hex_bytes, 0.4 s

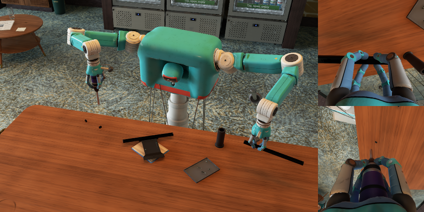R -315 896 1430, 1 100 1, -85 1 -53, 22, tips 0 -15 122, 18 0 122, 0 21 122, -18 0 122. L 461 1018 1112, -1 100 1, -96 -1 -28, 21, tips 0 17 123, 17 0 122, 0 -18 122, -18 0 123. Base. Camera 1156, 0 58 81, 100 -1 0

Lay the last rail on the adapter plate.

7627AE80380E7FD883F138008008008008008008008008008008008008898EC80C809810883F2C8008008008008008007F37F87FF8008008008497C198E
